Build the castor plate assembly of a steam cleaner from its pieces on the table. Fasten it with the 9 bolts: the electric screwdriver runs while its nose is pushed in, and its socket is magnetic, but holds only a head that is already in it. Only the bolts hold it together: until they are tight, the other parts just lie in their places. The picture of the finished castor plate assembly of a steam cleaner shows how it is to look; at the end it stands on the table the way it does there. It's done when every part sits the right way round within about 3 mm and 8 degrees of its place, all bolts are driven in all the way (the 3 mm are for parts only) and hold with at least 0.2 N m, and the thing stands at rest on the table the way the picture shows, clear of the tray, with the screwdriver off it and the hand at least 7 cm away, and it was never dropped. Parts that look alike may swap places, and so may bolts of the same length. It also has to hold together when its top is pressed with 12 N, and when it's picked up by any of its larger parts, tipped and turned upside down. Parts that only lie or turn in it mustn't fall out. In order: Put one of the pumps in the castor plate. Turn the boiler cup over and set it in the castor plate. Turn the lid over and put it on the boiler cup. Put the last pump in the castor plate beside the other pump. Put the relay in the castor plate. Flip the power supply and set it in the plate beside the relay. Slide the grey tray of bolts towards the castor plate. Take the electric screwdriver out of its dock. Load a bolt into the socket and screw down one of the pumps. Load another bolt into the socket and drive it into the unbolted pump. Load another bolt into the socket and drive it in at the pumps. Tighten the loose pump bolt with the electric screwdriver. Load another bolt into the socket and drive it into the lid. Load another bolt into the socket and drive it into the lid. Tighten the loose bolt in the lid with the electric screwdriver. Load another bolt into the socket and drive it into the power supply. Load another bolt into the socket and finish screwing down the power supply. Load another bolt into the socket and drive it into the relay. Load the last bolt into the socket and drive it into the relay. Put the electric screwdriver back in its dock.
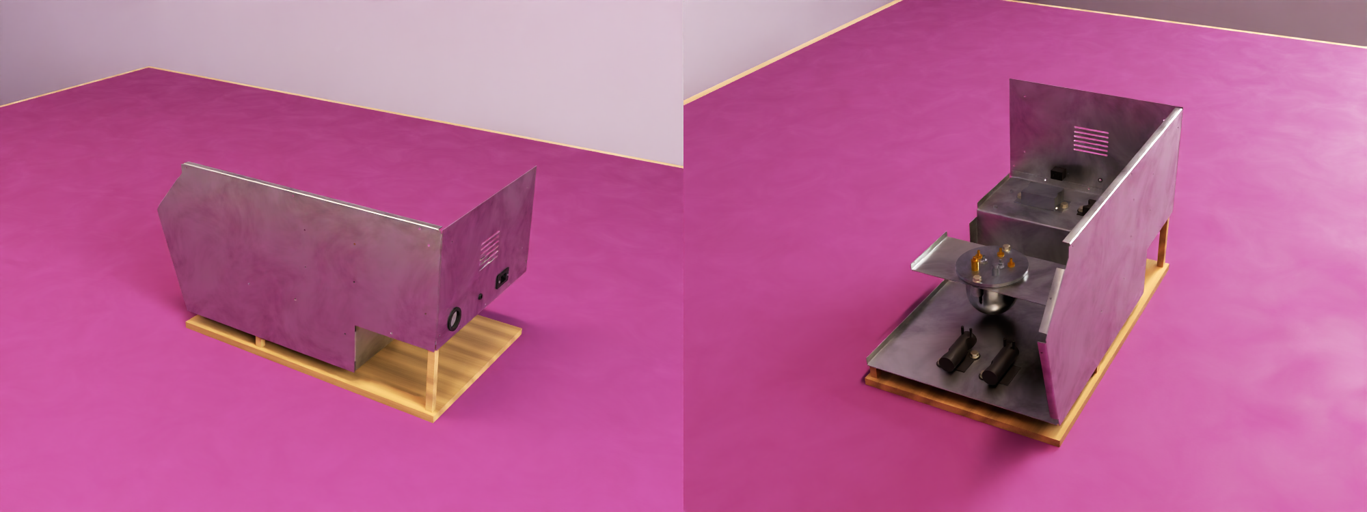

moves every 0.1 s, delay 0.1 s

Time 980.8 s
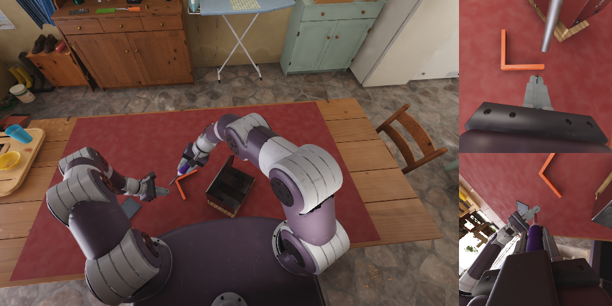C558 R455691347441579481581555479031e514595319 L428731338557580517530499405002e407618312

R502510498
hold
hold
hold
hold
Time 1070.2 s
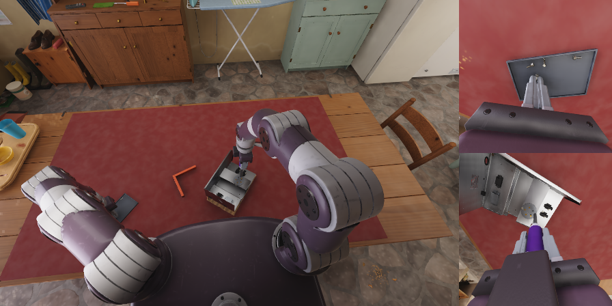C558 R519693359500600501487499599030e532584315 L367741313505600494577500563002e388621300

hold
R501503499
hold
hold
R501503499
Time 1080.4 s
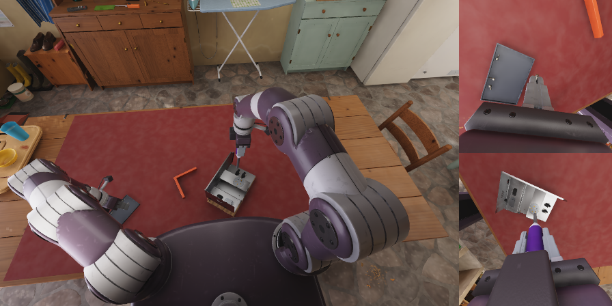C558 R512666357495600496504504600030e533567307 L388730323535593509586472457002e390613301

R472498494493526508500e493498509 L547492520517527495500
R472497494494526508500 L551493521517525495500
R471497495494526508500 L551493522517524495500
R470498494493526508500 L552493521517524495500
R469498494493526507500 L549490519517523495500
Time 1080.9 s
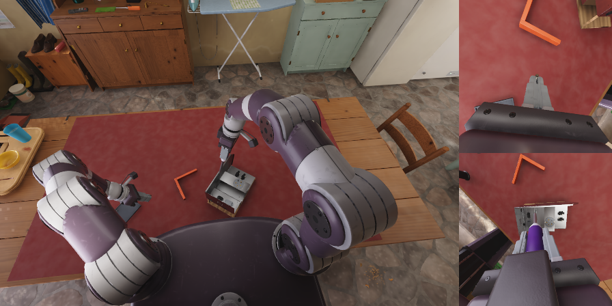C558 R496668354479597490547519586030e529570310 L412730334549586516554485417002e399614309

R469497495492526507500 L545492516515520496500
R468498494490526506500 L537494512512516497500
R468497494488525506500 L525496508508511497500
R469497493487525506500 L514496505505507498500
R470497493487524505500
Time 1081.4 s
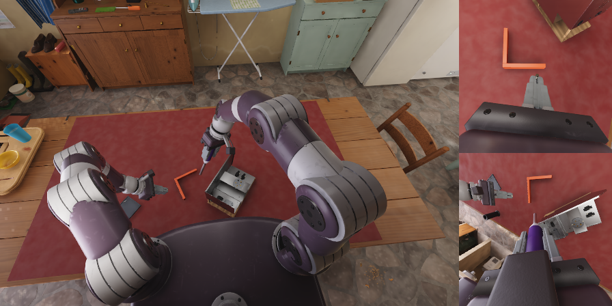C558 R479668351464592485576539552030e525572312 L428727339557580517530499405002e406614314

R470497493486524505500
R470496493485524505500 L502499499
R471496495485524506500
R471497495486523506500
R473502495487522505500
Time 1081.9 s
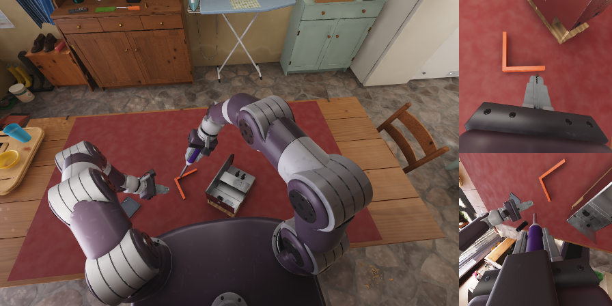C558 R463667349449584480585553505030e520575314 L429727339557580517530499405002e406614314

R477511495489518504500
R482522496492514503500
R489533498495509502500
R495539499
R500538499499502501500 L501499499
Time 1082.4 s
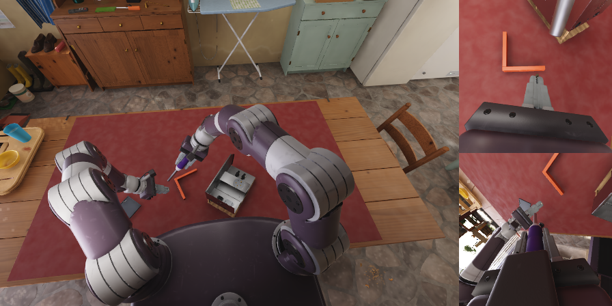C558 R455681347442579481581555480030e515586317 L429727340557580518530500405002e407614314

R502532498
R503523499e496516507
R502513499
R502505499
hold
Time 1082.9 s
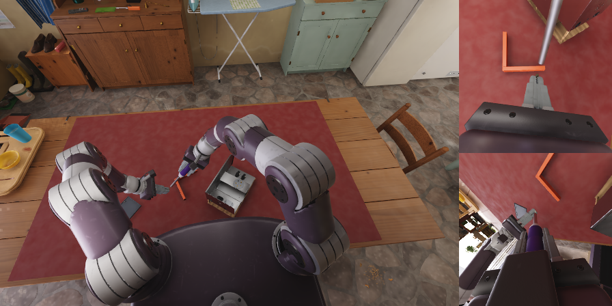C558 R455692347441579481581555479030e513595320 L429728339557580517530499405002e406615314

hold
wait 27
R501499499
R499501499
R497504498
R496507497
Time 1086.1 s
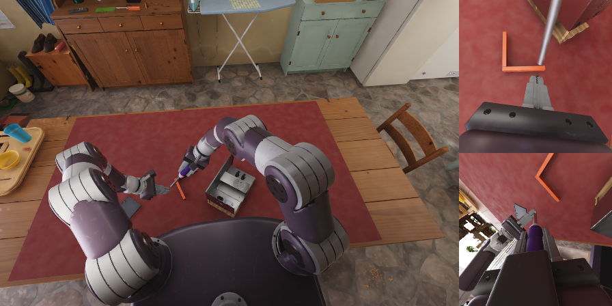C558 R454693347441579481581555479030e513596320 L429728339557580517530499405002e406615314

R495508497
R496506498
R498503499 L501498499
R500501499
hold
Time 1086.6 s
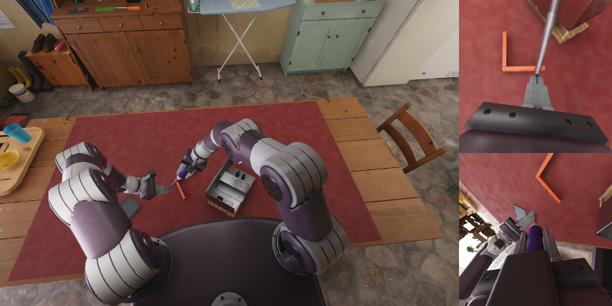C558 R452697347441579481581555479030e511599320 L429727339557580517530499405002e407614314

hold
hold
R501498499
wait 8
R500499498
R499500497
R500501497
R500501497
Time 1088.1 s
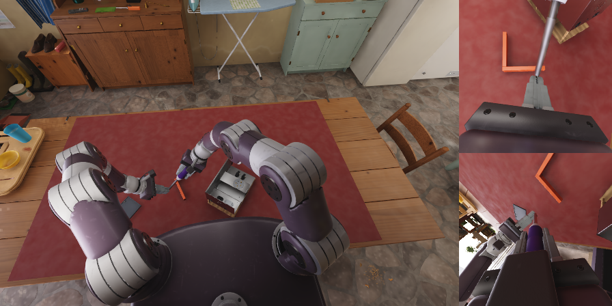C558 R451697346441579481581555479030e511599320 L428727339557580517530499405002e406614314

R500501498
R500501498501499501500
R500500498504495502500
R500499498507491502500
R500499499508489503500
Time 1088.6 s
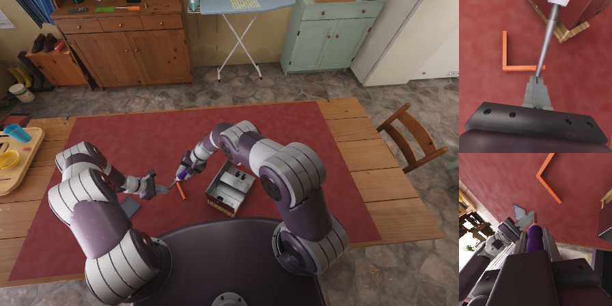C558 R451698346441579482581557485030e511600320 L428728339557580517530499405002e406614314

R500499499508489503500
R500499498508489503500
R500499497508490503500
R501499496508490504500
R502499496507489504500
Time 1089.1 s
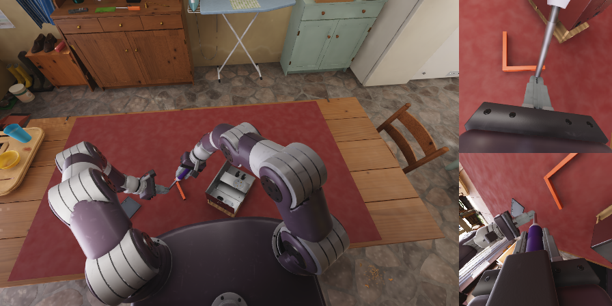C558 R451698346442579482579560509030e511600318 L428727339557580517530499405002e406614314

R503499497507488503500
R503499499507488503500
R502500500507489503500
R502500500507489503500
R501499500507489502500
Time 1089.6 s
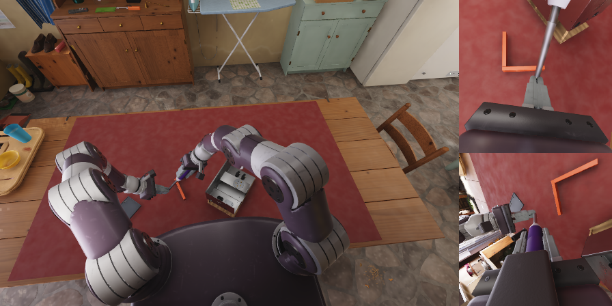C558 R451698346441579482572562532030e512602318 L429728339557580517530499405001e406614314

R501498499508489502500
R500498499508489503500
R501498499509488503500
R501498498511484504500
R501499498514481505500
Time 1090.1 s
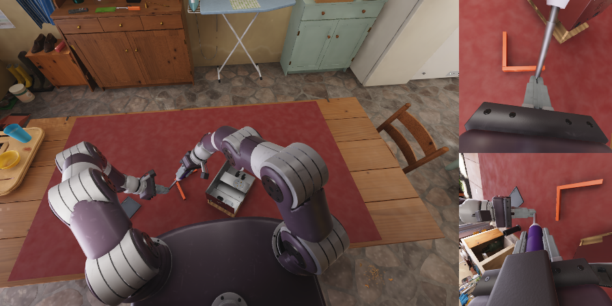C558 R451698346441579482560558556030e513603317 L429727339557580517530499405002e406614314

R501499498515479505500
R502499499515478506500
R502499499515478506500
R502499498515479505500
R502499498516479505500
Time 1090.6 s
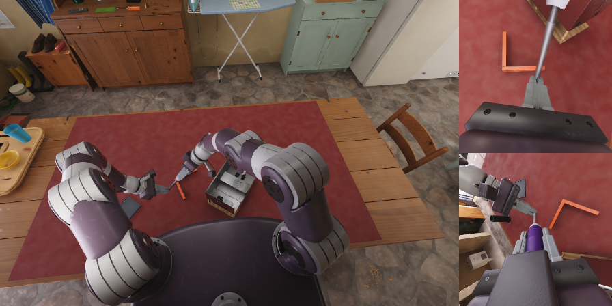C558 R451698346441579482528541587030e514605316 L429727339557580517530499405002e406614314

R501499498515479505500
R501498499515478505500
R501498499515478505500
R501498499515479505500
R501498499513482504500e499501502
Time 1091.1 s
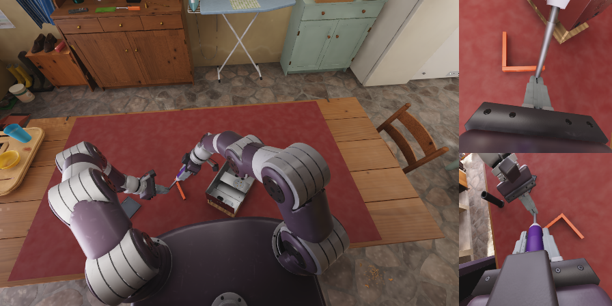C558 R451698346441579482489515598030e515607314 L429727339557580517530499405001e406614314

hold
R501499499500498501500
R501499499498501500500
hold
hold
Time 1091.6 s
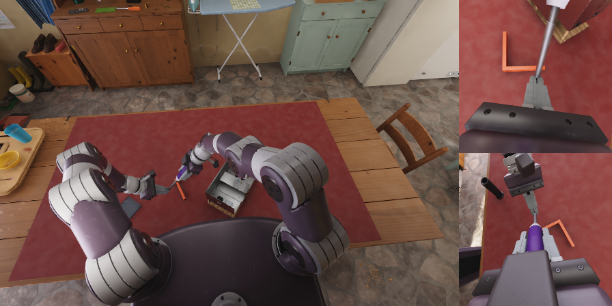C558 R451699346441579482478506597030e514607315 L428728339557580517530499405002e406615314

hold
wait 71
L501499500500500500515
L501499500500500500508
hold
hold
